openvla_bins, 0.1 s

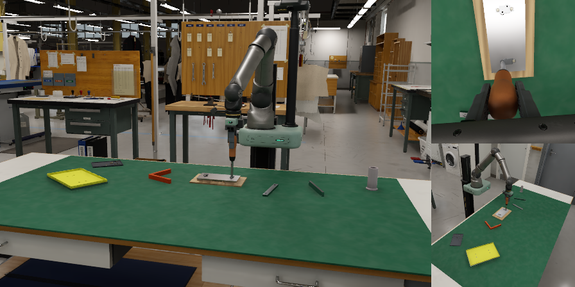R 73 6 1830, -1 98 20, 23 -20 95, 34. Base. Camera 532, 1 -98 -20

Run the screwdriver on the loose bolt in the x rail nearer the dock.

128 128 128 128 128 128 1 128 128 128
